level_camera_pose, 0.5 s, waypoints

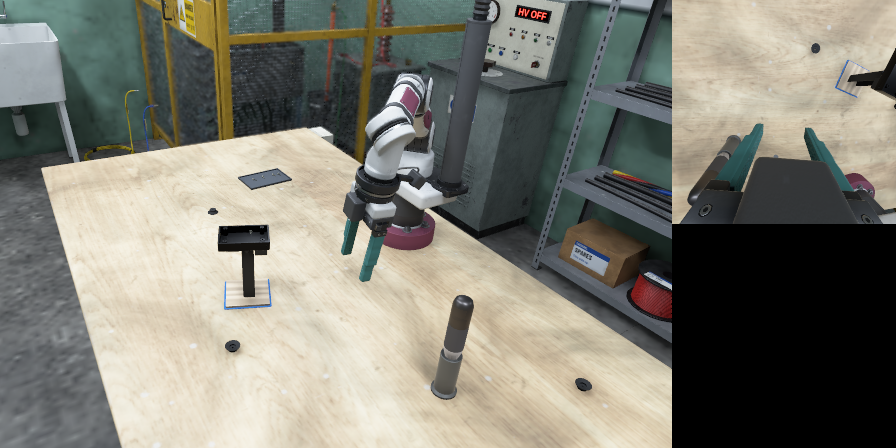R 63 492 722, -12 99 9, -43 -13 89, 60. Camera 728, 3 50 86, 100 -6 0
R516623431488599509457487589060

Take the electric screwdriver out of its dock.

R543619420495600498408496539060
